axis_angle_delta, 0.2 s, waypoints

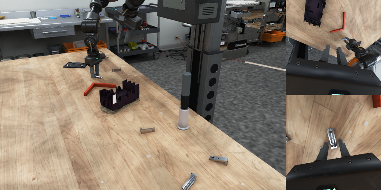R 547 -190 14, 0 0 -100, 79 61 0, 34. L 484 132 295, 9 -43 -90, 52 -75 41, 24. Base. Camera 889 1140 540, -40 -80 -44, -89 45 -1

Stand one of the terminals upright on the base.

right position: 0.0 0.0 0.0; gripper: 0.0
